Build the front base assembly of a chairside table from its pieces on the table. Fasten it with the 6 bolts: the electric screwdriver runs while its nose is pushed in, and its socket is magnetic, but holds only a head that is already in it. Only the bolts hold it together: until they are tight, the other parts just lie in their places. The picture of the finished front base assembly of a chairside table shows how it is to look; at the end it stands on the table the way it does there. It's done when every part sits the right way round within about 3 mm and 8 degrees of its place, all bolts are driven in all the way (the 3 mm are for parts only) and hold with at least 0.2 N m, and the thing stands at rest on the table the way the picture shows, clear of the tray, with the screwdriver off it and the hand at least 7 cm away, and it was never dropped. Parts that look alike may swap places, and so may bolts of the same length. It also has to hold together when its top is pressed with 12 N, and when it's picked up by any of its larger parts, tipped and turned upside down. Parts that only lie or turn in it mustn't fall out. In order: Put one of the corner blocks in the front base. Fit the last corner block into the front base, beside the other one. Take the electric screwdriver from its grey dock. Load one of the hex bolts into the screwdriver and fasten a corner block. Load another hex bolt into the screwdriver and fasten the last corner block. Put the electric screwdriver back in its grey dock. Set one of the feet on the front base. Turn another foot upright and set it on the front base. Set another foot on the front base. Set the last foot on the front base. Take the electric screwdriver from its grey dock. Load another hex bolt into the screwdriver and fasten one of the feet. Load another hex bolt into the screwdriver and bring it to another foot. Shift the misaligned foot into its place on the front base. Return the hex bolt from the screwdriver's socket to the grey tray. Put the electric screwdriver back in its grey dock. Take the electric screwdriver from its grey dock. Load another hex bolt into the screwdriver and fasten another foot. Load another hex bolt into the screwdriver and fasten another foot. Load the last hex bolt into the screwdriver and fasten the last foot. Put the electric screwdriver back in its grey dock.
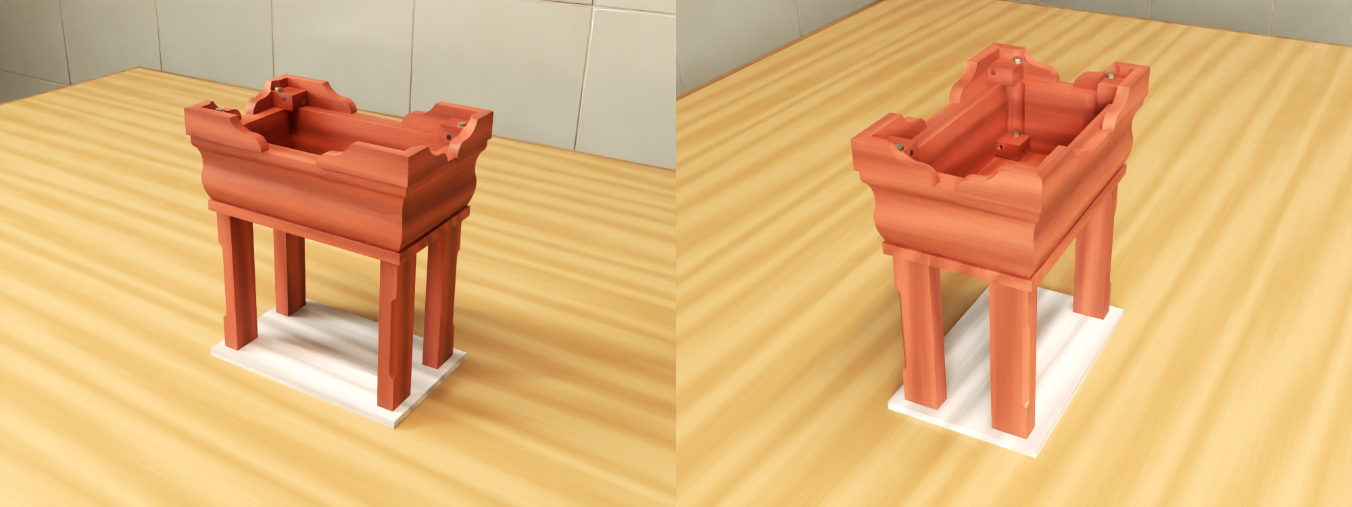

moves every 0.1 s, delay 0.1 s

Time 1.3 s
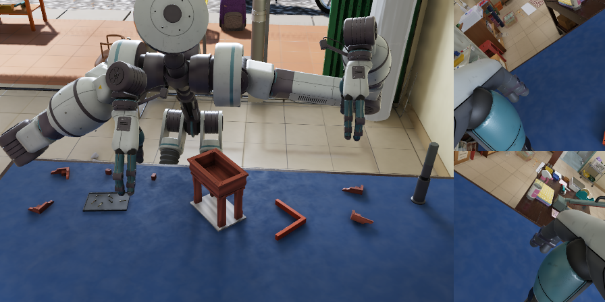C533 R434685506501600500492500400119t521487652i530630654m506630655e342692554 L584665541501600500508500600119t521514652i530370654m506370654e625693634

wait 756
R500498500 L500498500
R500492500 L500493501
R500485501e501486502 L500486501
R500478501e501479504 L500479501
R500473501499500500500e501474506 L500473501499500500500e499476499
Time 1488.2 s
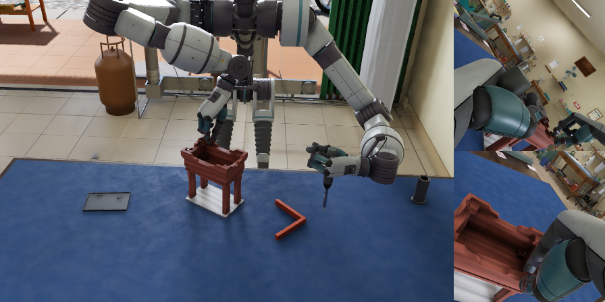C533 R484708587492600496429492430000t522547653i525570654m508556579e407606605 L560703559419496558558507581000t548420626i530448580m507450580e644726657

hold
Lm500499496
hold
Lm501499496
hold
hold
Li501496491
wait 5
Lm500498496
hold
hold
hold
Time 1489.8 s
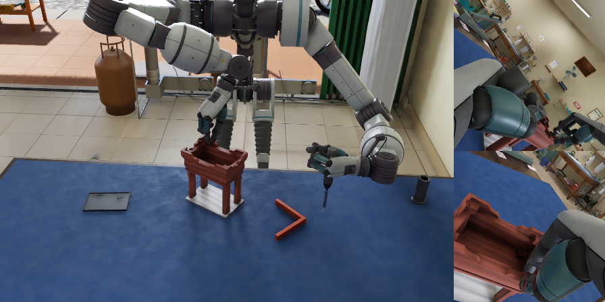C533 R484708587492600496429492430000t522547653i525570654m508556579e407606605 L560703559419496558558507581000t548420626i530447580m508450580e644726657

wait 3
Li502497490m499499496
hold
hold
Li501497490
hold
Lm500498496
hold
Rt501511497
hold
hold
Lm501498496
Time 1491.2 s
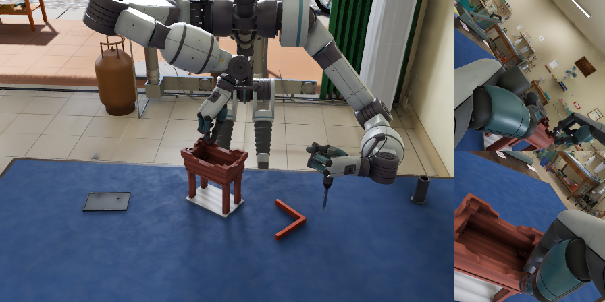C533 R485708587492600496429492430000t522547653i525570654m508556579e407606605 L560703559419496558558507581000t548420626i530448580m508450580e644726657

hold
Lt496492494
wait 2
Rt501510497i501491497
Rt501504499i501496499 Li500497490m500499496
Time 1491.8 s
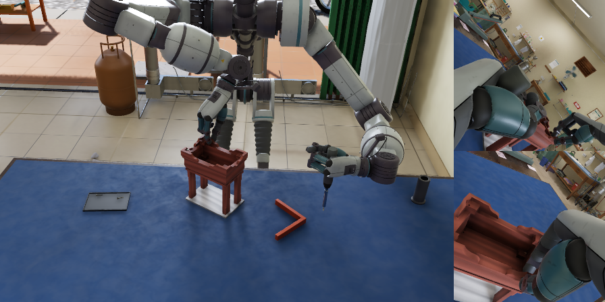C533 R485708587492600496429492430000t522547653i525570654m508556579e407606605 L560703559419496558558507581000t548420626i530448580m508450581e644726657

Rt500499500i500501500
hold
Rt500499500 Li501497490
Rt500499500i500501500 Lt496492494m500499496
Rt500498500i499502500
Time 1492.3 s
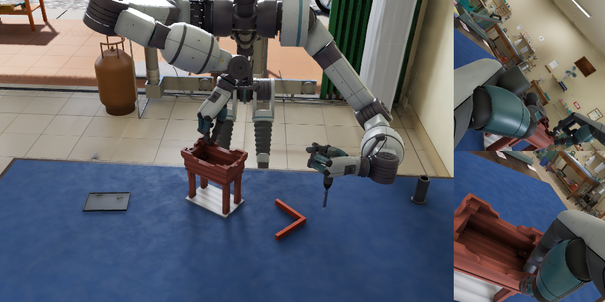C533 R484708587492600496429492430000t521545653i525572655m508556579e407606605 L560703559419496558558507581000t547420626i530448580m508450580e644726657

Rt500493500i499507500m500500502
Rm500498505 Lm499498496
Ri499504500m500499509
R500499500m500500506
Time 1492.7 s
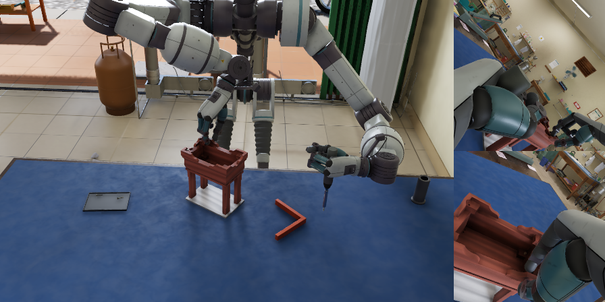C533 R484708587492600496429492430007t521538653i524578655m509554584e407606605 L560703559419496558558507581000t547420626i530448580m507450580e644726657

R500494500m500500503
R501487500m500500505 Lt499496498m501500499
R498482503m500500505 Lt500499500
R495481508 Lt501501501i501497494m501500500
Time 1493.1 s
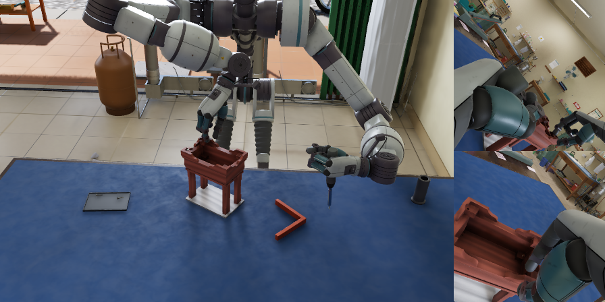C533 R484703587492600496429492430008t521538653i523578655m508554591e405603606 L560703559419496558558507581000t546419625i530447577m507449578e644726657

R492484510m500500502
R492488510 Li501497495
R495493506 Li500498495m500500501
R498497502 Lt499500500m500501501
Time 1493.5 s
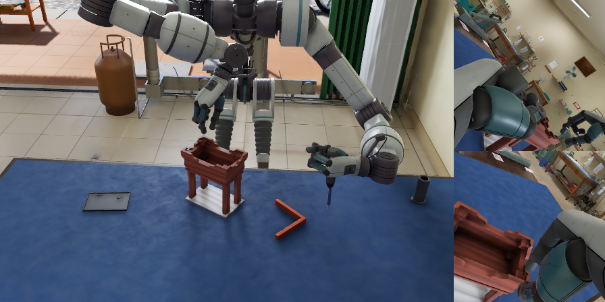C533 R482698591493600496429492430008t521538653i523578655m508554593e401601610 L560703559419496558558507581000t547420626i530448577m508449578e644726657

Li500498496m500501501
Lm500501501
hold
Lt500499499i500498497
